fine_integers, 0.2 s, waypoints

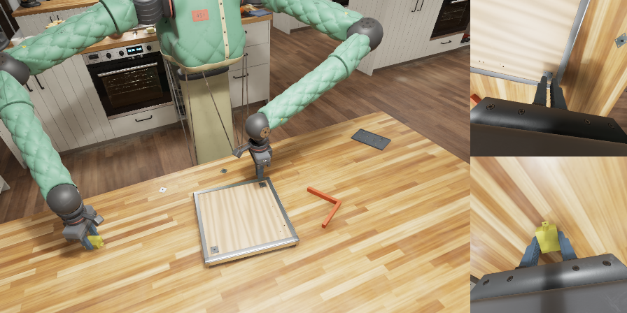R 667 -652 23, 0 0 -100, 91 -41 0, 36. L 677 -35 95, 0 0 -100, -99 12 0, 8. Base. Camera 1390 -357 821, -74 24 -63, 36 93 -7
66669,-65229,2282,-26316,-17087,11,3576,67740,-3459,9489,-20766,23543,9,836,0,0,0

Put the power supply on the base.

66668,-65230,2270,-26324,-17093,-16,2602,67803,-3460,9447,-20768,23545,30,3836,1,0,0
